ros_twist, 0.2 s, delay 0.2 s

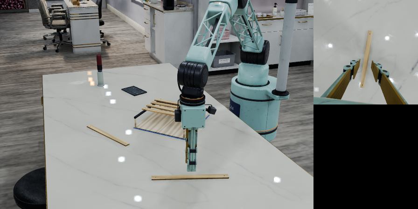R 682 693 73, 0 0 -100, 26 97 0, 48. Base. Camera 1128 1801 786, -25 -89 -38, -96 28 -1

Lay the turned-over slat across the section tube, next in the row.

twist: {linear: {x: 0.009, y: 0.002, z: -0.093}, angular: {x: 0.00, y: 0.00, z: 0.00}}
gripper: {position: 0.038}
cmd_vel: {linear: {x: 0.000, y: 0.000}, angular: {z: 0.00}}
